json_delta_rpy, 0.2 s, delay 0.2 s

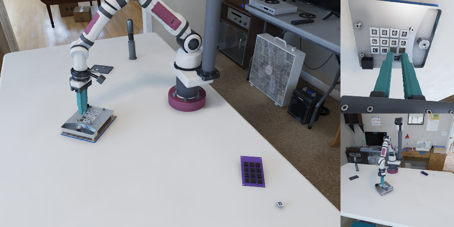R 454 2 76, 13 0 -99, 65 75 9, 16. Camera 478 984 721, -30 -75 -59, -93 38 0

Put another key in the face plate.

{"arm": {"position": {"x": 0.5, "y": 0.4, "z": -1.0}, "grip": 0.12}}
